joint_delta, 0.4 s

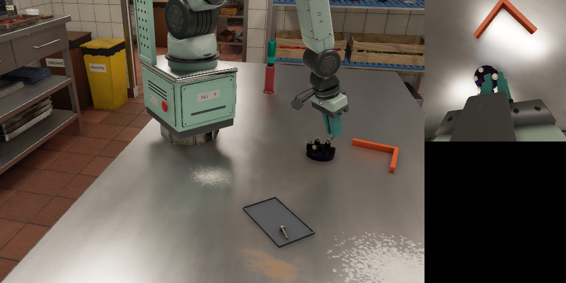R joints 80 47 22 125 -47 -1 -10, 260 -375 855, 34 -5 -94, -14 -99 0, 13. Camera -540 -1012 1318, 47 76 -46, 85 -53 0

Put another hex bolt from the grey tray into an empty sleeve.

R474547463495496407473487
